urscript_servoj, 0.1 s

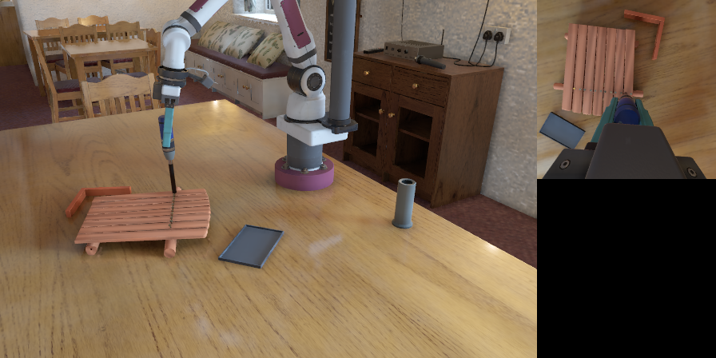R joints 1 15 114 -18 48 10, 382 -24 181, 17 -7 -98, -35 -94 0, 30. Camera 664 1038 550, -43 -81 -41, -88 47 -1
servoj([0.0257, 0.2538, 1.9964, -0.3106, 0.8404, 0.1721])
rq_move(158)

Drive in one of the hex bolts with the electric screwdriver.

servoj([0.0244, 0.2633, 2.0039, -0.3097, 0.8210, 0.1834])
rq_move(190)
